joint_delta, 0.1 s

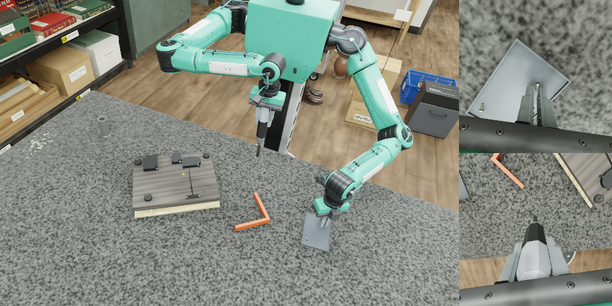R joints 87 11 -80 102 88 -100 86, 486 60 1058, 1 0 -100, 9 -100 0, 32. L joints 33 44 -39 90 51 -93 61, 591 368 781, 2 1 -100, -57 82 0, 6. Torso joints 663. Base. Camera 1359 272 1751, -67 -25 -69, -40 91 6

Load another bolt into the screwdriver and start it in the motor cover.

R501500501500501500500490 L498498499496497505499502 B500500500
